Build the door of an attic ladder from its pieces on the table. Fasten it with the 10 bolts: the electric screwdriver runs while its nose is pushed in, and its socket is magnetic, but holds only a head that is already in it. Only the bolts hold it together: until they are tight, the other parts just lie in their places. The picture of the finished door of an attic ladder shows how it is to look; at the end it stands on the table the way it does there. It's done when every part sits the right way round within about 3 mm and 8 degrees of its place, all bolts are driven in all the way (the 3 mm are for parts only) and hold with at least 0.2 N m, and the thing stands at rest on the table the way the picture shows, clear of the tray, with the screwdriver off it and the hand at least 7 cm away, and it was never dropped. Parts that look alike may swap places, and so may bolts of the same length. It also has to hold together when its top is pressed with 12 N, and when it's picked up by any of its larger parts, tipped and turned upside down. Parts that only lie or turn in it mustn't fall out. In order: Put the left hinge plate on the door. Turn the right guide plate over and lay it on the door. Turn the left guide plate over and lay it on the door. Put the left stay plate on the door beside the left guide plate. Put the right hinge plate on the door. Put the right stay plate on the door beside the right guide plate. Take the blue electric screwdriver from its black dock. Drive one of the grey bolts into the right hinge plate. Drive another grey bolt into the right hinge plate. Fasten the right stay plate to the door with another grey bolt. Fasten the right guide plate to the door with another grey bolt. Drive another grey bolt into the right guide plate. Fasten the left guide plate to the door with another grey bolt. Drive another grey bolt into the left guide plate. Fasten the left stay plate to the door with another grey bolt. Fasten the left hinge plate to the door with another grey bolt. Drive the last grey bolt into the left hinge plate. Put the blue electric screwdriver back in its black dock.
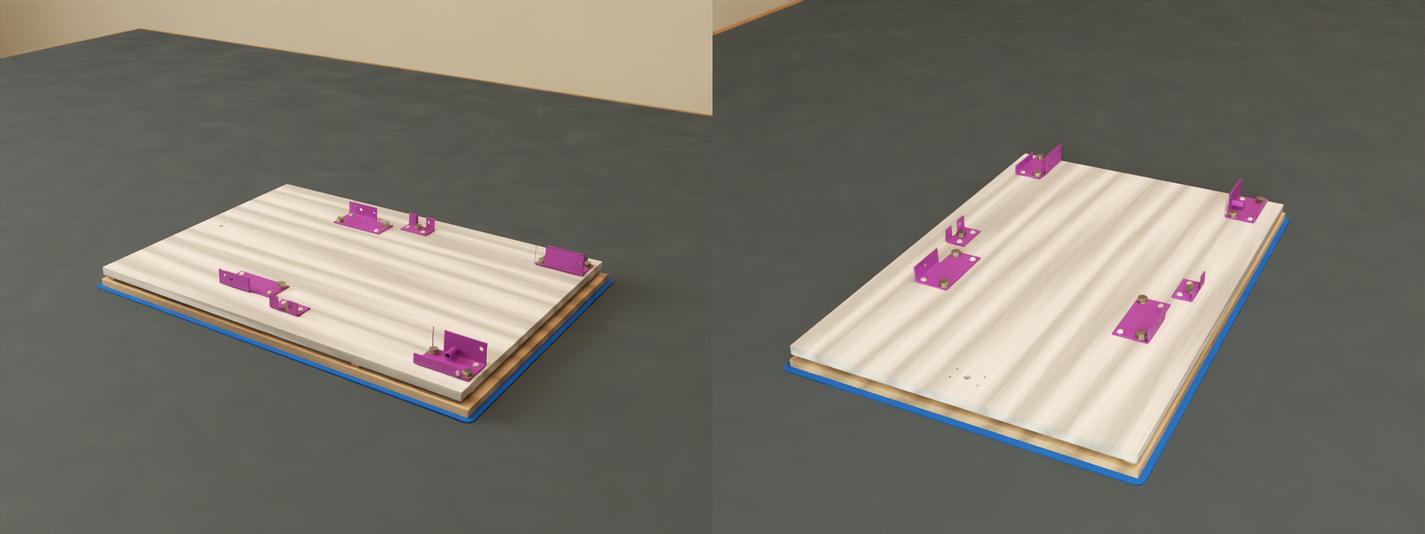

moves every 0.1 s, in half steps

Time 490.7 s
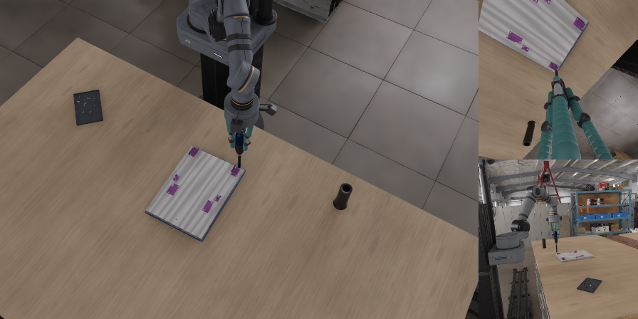C557 R506823473499600499428500569030e500726528

R498502501
R500504503
R501506502
R501506502
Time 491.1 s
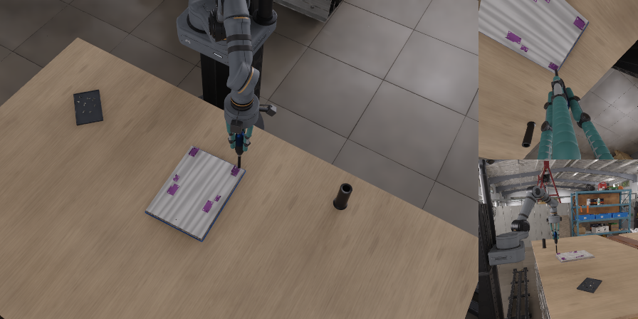C557 R506824473499600499428500569030e500727528

R500506500
R498506501
R498504501
R500502500
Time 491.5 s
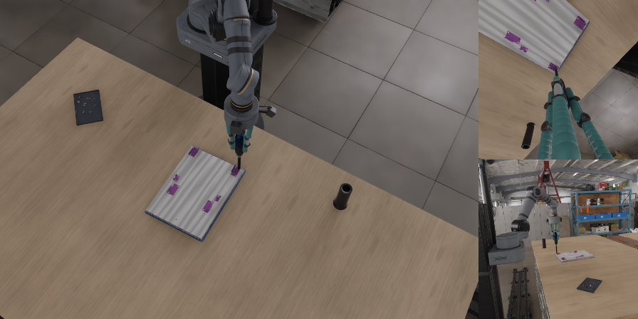C557 R506826473499600499428500569030e500727527

hold
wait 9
R500500500
R500504500
R498506501
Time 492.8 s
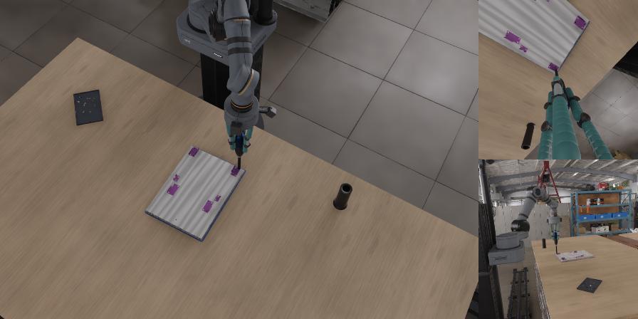C557 R506826473499600499428500569030e500727527

R498508501
R500510500
hold
R500508500
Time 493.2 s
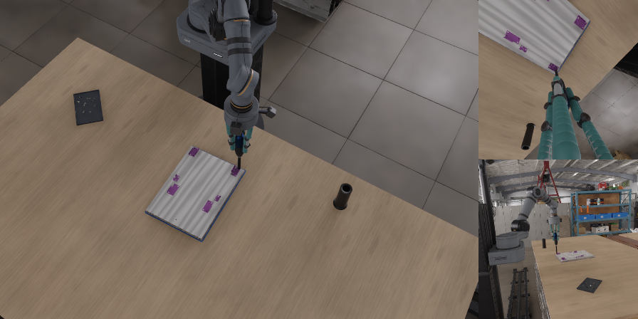C557 R506827473499600499428500569030e500727527

hold
R500508500
hold
hold
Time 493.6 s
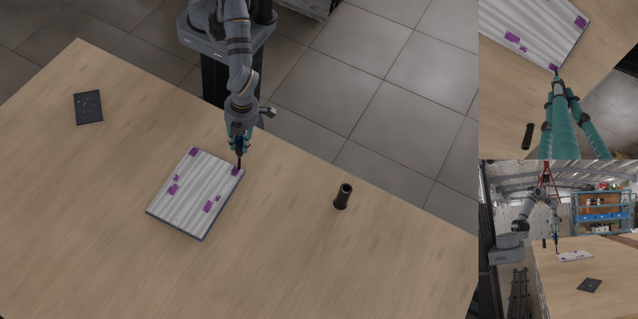C557 R506827473499600498428500569030e500727527

hold
R500508500
hold
hold
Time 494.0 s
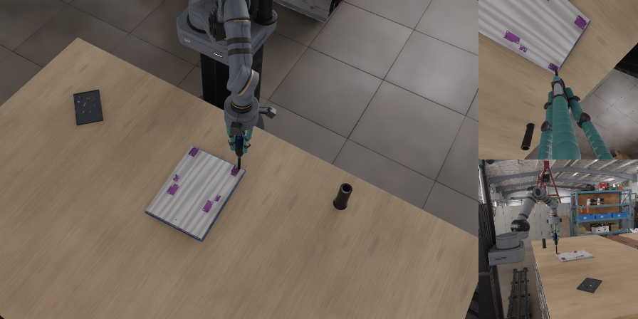C557 R506827473499600498428500569030e500727527

R500508500
hold
hold
hold
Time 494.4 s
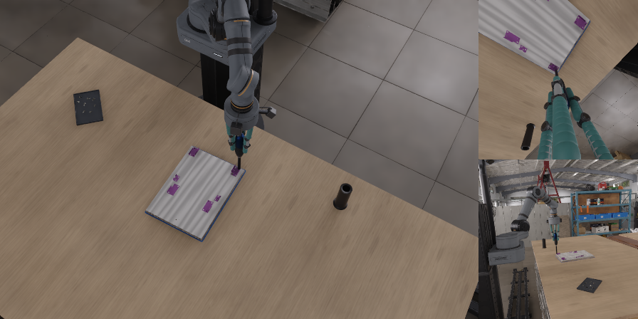C557 R506827473499600498428500569030e500727527

hold
hold
R500508500
hold
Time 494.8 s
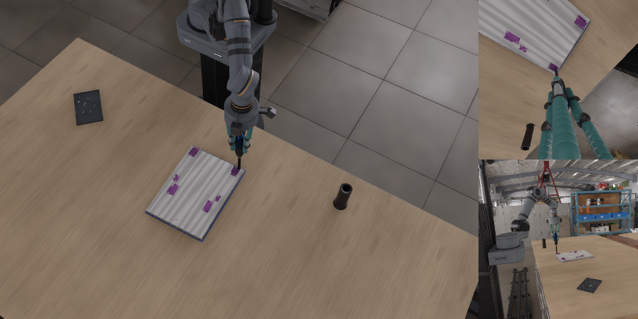C557 R506827473499600498428500569030e500727527

hold
hold
hold
hold
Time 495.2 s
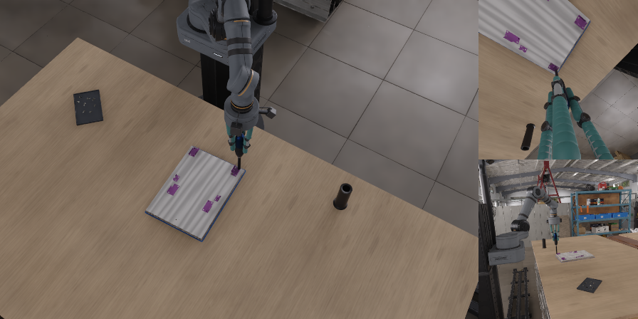C557 R506827473499600498428500569030e500727527

R500508500
hold
hold
R500508500
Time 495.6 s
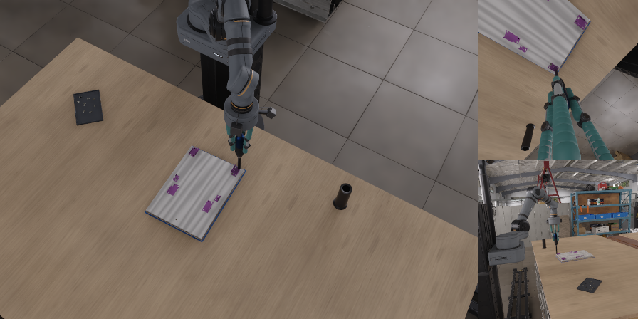C557 R506828473499600498428500569030e500727527

hold
hold
hold
R500508500
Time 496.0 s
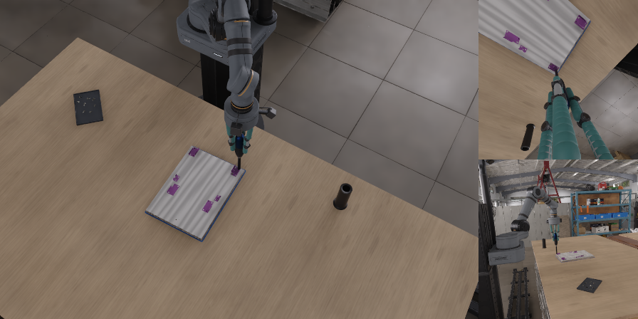C557 R506828473499600498428500569030e500727527

hold
hold
R500508500
hold
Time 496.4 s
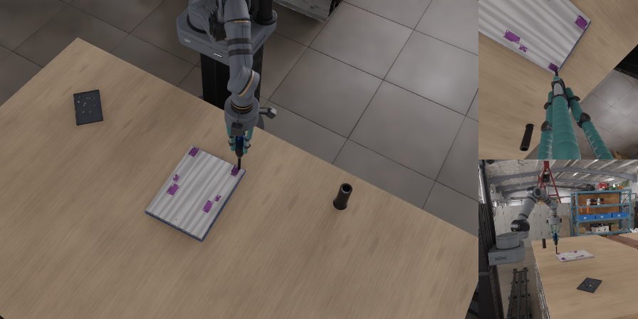C557 R507828473499600498427500569030e500727527

hold
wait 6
R500506500
R500498500
R500488500
